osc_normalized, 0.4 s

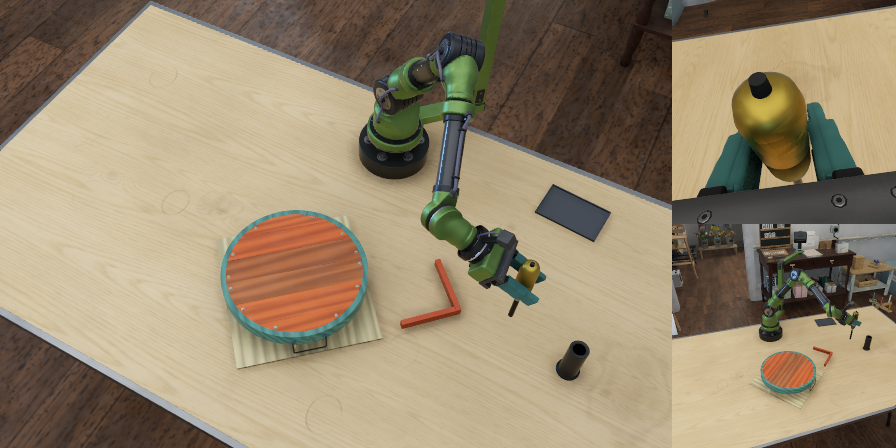R 558 68 239, 55 66 -51, 77 -64 0, 40. Camera 1132 -463 1468, -54 15 -83, 28 96 -1

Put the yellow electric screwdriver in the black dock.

[0.366, 0.414, 0.025, -0.004, -0.002, 0.152, 1.00]
